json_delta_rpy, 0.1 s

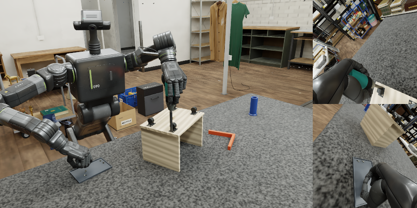R 462 -282 12, 0 0 -100, 43 90 0, 0, tips 18 40 107, 19 53 108, 7 44 66, -10 42 59, -21 41 54. L 683 15 300, 0 2 -100, -94 34 1, 29, tips 15 -20 124, 24 -64 126, 6 -64 125, -10 -43 56, -22 -42 51. Base. Camera 1336 -492 600, -77 53 -35, 57 82 -4

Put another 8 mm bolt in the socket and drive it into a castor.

{"left": {"position": {"x": 0.9, "y": -0.8, "z": 3.4}, "grip": 0.15}}
